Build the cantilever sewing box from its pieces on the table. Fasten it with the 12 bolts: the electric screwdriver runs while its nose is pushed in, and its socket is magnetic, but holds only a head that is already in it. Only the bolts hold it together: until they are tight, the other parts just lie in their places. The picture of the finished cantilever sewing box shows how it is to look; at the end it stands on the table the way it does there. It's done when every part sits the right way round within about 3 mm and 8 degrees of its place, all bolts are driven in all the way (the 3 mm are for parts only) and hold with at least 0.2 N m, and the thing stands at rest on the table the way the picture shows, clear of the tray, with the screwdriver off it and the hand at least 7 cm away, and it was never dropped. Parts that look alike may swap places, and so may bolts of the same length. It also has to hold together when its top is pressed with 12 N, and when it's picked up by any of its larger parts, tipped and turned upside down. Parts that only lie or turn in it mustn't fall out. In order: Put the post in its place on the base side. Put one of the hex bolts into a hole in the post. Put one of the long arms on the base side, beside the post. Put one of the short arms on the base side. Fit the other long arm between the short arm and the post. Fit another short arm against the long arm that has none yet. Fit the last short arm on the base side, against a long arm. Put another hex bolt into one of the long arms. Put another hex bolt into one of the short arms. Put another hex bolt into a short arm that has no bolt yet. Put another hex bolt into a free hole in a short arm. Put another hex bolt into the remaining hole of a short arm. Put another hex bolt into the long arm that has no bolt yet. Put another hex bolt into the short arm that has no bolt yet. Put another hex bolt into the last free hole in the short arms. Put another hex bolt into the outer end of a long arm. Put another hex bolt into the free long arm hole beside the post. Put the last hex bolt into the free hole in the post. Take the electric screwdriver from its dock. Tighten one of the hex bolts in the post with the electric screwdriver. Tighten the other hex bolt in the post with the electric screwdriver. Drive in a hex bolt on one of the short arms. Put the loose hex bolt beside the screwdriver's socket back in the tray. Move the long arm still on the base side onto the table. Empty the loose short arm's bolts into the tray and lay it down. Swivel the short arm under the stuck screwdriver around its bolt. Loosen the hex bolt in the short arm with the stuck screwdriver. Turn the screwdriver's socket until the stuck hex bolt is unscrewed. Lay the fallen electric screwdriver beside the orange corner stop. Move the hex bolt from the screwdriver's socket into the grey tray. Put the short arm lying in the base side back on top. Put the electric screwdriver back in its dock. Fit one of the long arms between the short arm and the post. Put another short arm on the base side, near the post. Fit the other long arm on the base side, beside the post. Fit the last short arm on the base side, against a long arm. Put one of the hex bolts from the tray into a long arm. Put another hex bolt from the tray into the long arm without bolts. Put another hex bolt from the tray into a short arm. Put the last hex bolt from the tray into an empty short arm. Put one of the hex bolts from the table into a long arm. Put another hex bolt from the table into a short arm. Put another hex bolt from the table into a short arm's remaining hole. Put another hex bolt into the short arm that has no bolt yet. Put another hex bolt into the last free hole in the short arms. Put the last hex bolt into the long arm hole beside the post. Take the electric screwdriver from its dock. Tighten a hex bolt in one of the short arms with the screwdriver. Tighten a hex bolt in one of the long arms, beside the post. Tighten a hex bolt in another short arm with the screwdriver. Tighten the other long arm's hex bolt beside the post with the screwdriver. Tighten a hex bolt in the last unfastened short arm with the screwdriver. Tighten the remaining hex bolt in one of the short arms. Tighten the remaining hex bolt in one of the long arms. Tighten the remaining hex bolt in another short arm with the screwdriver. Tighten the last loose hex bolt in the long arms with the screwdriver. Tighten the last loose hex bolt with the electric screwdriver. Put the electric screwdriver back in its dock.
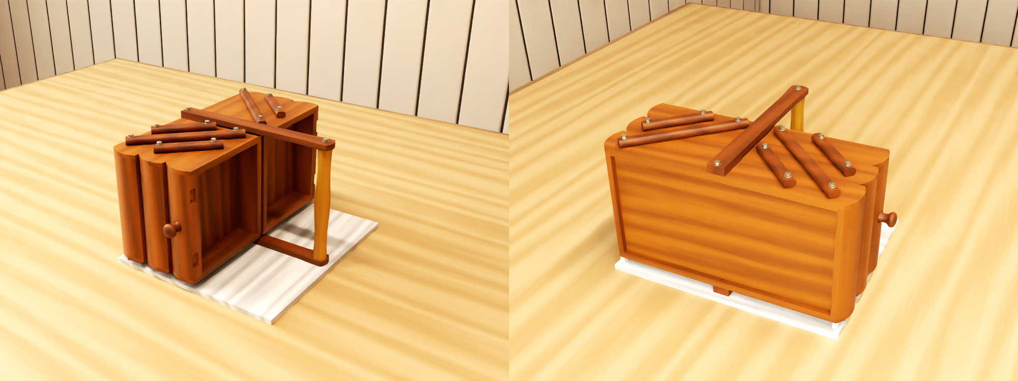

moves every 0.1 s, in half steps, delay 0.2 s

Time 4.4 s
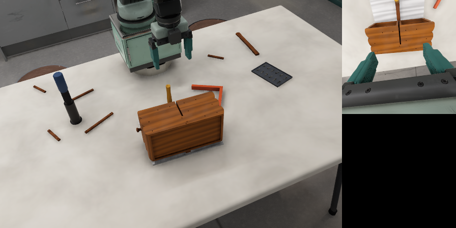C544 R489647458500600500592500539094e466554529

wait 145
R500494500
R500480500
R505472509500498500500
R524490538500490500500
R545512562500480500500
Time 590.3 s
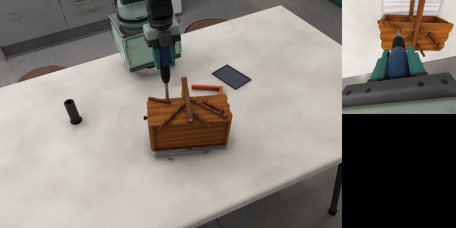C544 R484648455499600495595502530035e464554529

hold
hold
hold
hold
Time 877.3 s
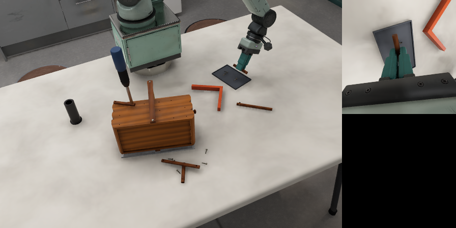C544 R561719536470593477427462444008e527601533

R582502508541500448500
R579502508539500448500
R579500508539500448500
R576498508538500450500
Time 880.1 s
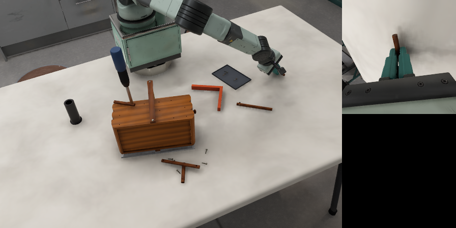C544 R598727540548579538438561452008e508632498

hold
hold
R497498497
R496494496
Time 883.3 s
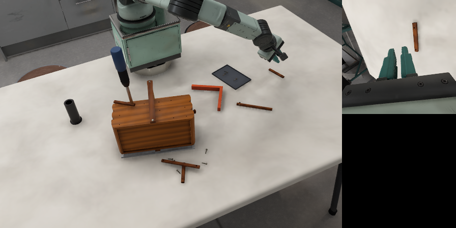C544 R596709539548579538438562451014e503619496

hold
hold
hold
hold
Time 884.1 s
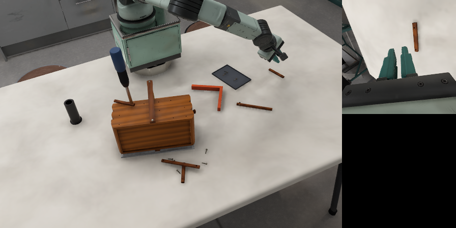C544 R596709539548579538438562452014e503619496

hold
hold
hold
hold
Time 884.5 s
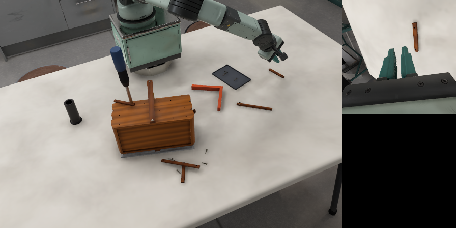C544 R596709539548579538438562451014e503619496

hold
hold
hold
hold
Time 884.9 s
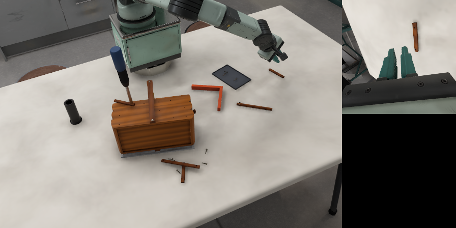C544 R596709539548579538438562451014e503619496

hold
hold
hold
hold
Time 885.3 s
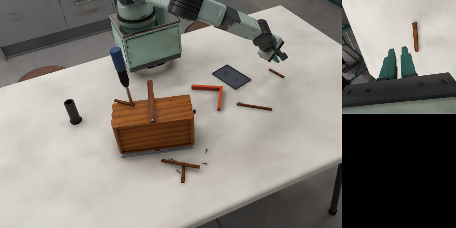C544 R596709539548579538438562451014e503619496

hold
R499496499500502500500
R493484496499504501500
R480472491496508504500
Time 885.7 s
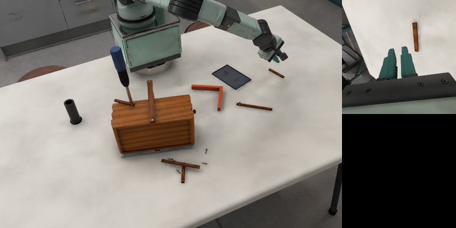C544 R596709539548579538438562452014e502619496

R457462480491518508500
R433456469488526514500
R421454465488532514500
R416450463488534514506
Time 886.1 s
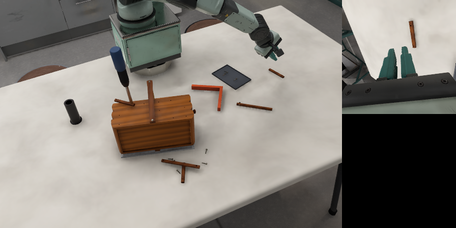C544 R589703536548583529430556456014e500598502

R415448462490534515500
R415450465492534515500
R412448464492536515500
R411448463494536514500
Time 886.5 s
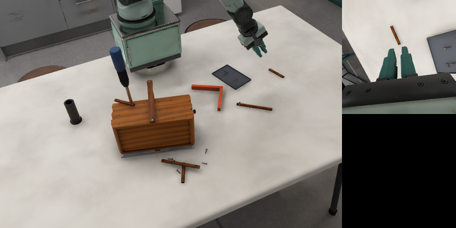C544 R571692527545589510416545472020e494573519

R414448460495536513500
R419448455497536511500
R427444448498538513500
R434446441500538511500
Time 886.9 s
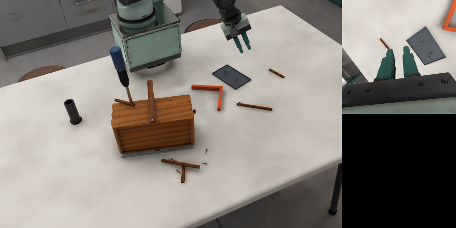C544 R552680518537593495407537495020e481558530

R439446434501538510500
R441446432505538509500
R440444430507536507500
R440448433505534506500
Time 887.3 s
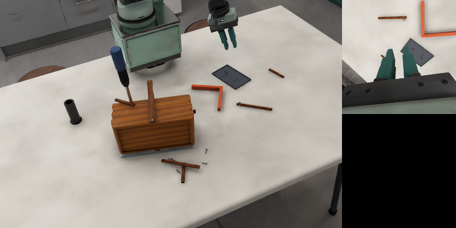C544 R538668505527595486407530522020e468552534

R437450436507534504500
R431452438508532503500
R426454441508532503500
R425454444510530502500
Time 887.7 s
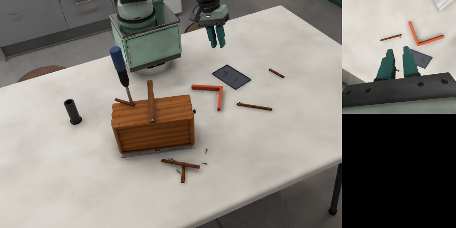C544 R524656490520597485416525548020e459550537

R421452448510530502500
R420454452510530499500
R419458458510528499500
R418458462511528498500
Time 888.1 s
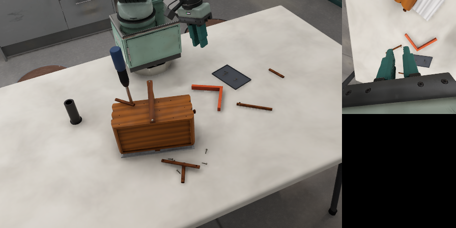C544 R508646478516598488429520567020e453548540

R413458466510528496500
R413460469509528495500
R415458473510528493500
R412458476512528492500
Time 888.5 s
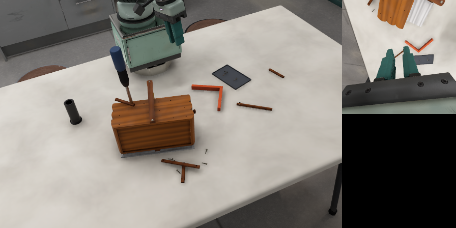C544 R489636470516598492446516582020e448547543

R412460479510526490500
R411464484512526489500
R404472488512530486500
R400482492510532485500
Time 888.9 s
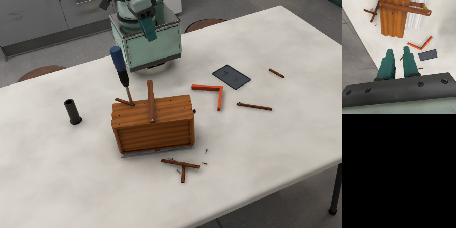C544 R470627464522597496465512593020e443547544

R402496498509532483500
R404512502509532480500
R412536506508530479500
R422556507505528479500
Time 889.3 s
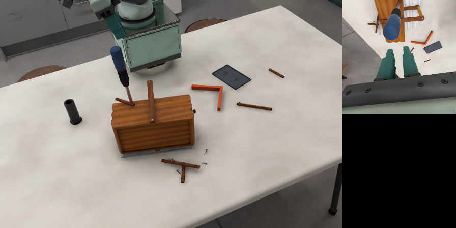C544 R448624463533594497489507599020e436548543

R437574509503524483500
R453586508502518487500
R460594507500514489500
R469594507499512490500
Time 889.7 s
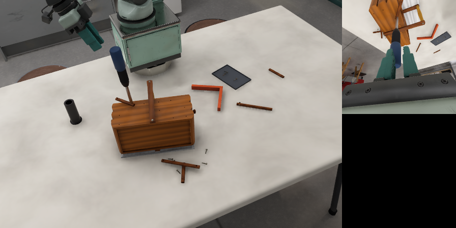C544 R433638464546589493510503599020e426552538

R470598509500512492500
R474596510500512492500
R480594511499512490500
R490592510500510492500
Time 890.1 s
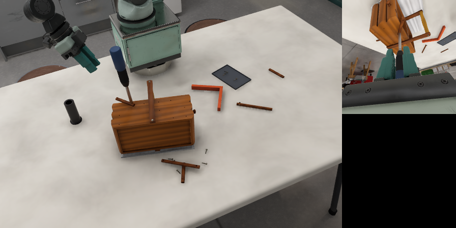C544 R426659466552585489519501598020e415559532

R508572500500506494500
R523554495
R521534494
R516520496
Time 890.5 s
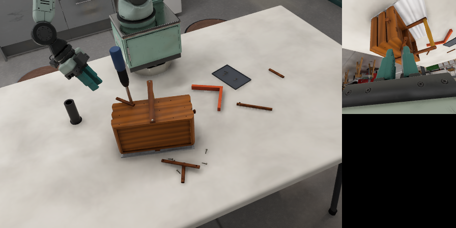C544 R425677467556582486525500597020e407567526

R510508499
hold
R500500500
hold
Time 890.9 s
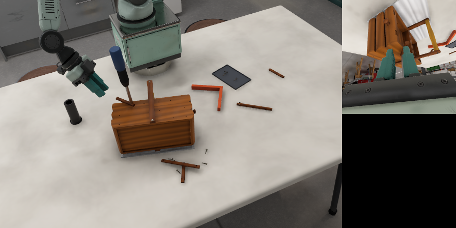C544 R428681466556582486525500597020e406568524

hold
R504502499
R514504495
R524504494
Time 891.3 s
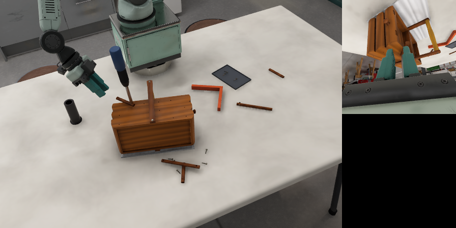C544 R428681466556582485525500597020e406569524

R529506492
R527506491
R530506491
R527506494
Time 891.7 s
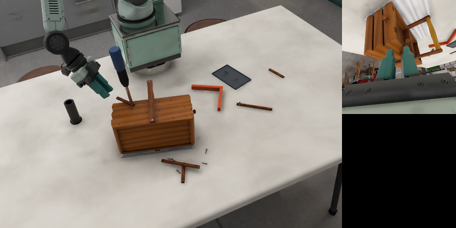C544 R433682465556582486525500597020e408569522

R521504494
R513502496
hold
hold
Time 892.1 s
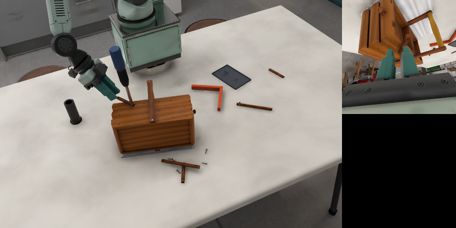C544 R439683463556582486525500597020e409569520

hold
hold
Re489504505
hold
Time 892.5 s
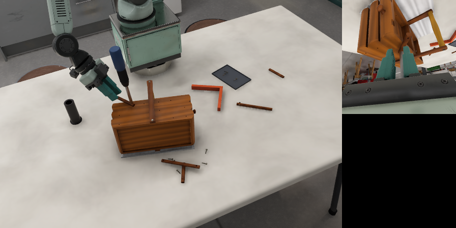C544 R439683463556582486525500597020e409569520

hold
hold
hold
hold
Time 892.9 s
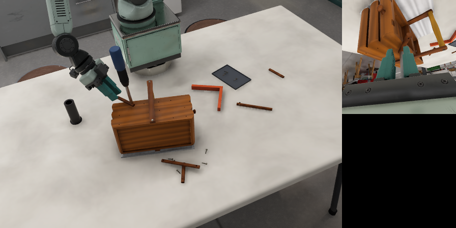C544 R439683463556582486525500597020e408570521

hold
hold
hold
hold
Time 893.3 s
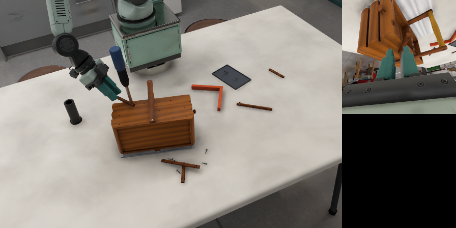C544 R439683463556582486525500597020e408570521

hold
hold
hold
hold
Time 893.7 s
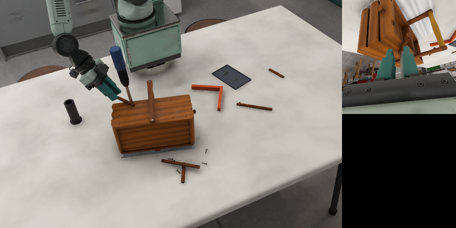C544 R439683463556582486525500597020e408570521

hold
hold
hold
hold
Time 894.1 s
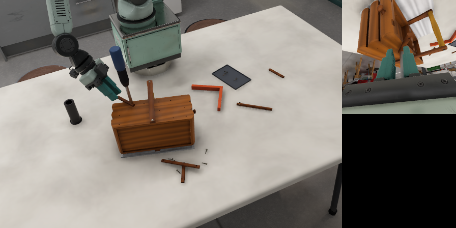C544 R439683463556582486525500597020e408570521

hold
hold
hold
hold
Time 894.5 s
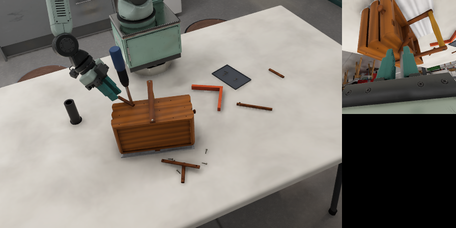C544 R439683463556582486525500597020e408570521

hold
hold
hold
hold
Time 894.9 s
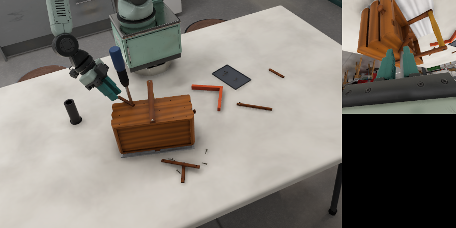C544 R439683463556582486525500597020e408570521

hold
hold
hold
hold
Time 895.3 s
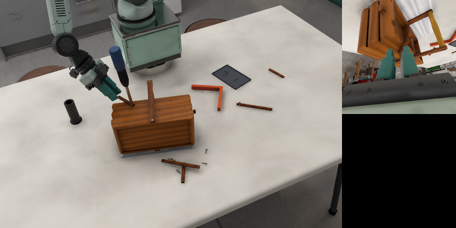C544 R439683463556582486525500597020e408570521

hold
hold
hold
hold
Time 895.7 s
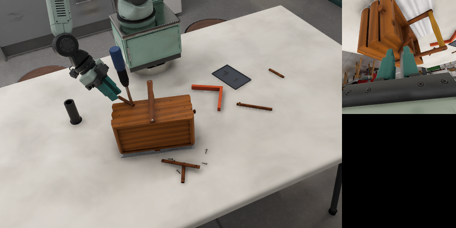C544 R439683463556582486525500597020e408570521

hold
hold
hold
hold
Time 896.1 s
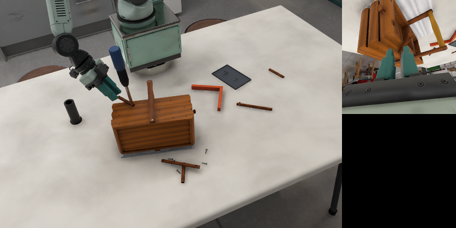C544 R439683463556582486525500597020e408570521

hold
hold
hold
hold
